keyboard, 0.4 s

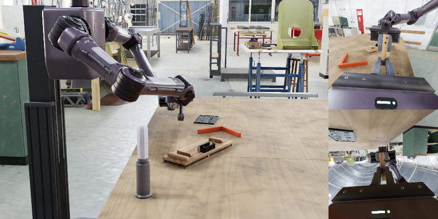R 46 362 1823, -16 23 96, -99 2 -17, 12. L 45 404 1838, 17 6 -98, -99 2 -16, 12. Base. Camera 1265, 0 22 97, 100 0 0

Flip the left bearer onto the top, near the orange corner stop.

R> x12 L> z15
